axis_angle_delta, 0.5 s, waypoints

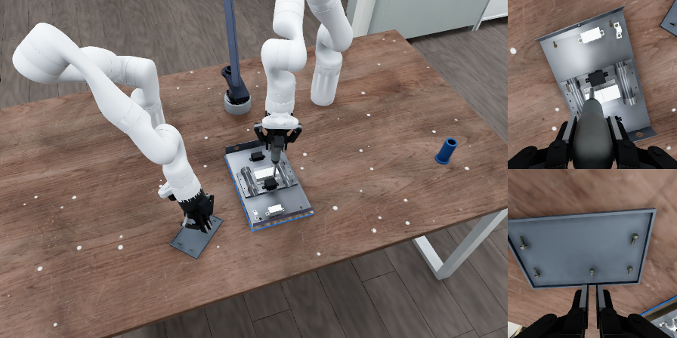R 502 -257 51, 24 19 -95, -62 78 0, 8. L 396 -3 200, 1 0 -100, -34 -94 0, 34. Camera 1131 -337 1096, -58 21 -78, 32 95 1

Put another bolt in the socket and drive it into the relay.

right position: 0.0 0.0 0.0; gripper: 0.9
left position: 0.0 0.1 -0.8; rotation: -0.43 -0.75 0.50 0.1; gripper: 0.0
